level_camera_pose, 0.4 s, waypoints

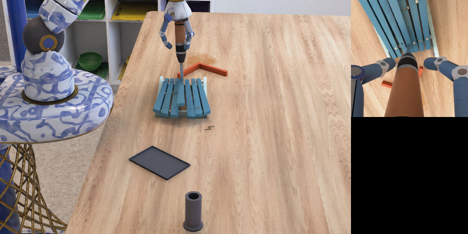R 14 734 1851, 7 100 -7, -64 9 76, 52, tips 0 -34 147, 29 17 147, -29 17 147. Base. Camera 903, 0 48 88, 100 0 0
R504684713507600493436509576052t500500500i500500500m500500500 B500500500

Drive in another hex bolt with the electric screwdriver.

R504688712505600493436509577017t500514497i485491496m516491496
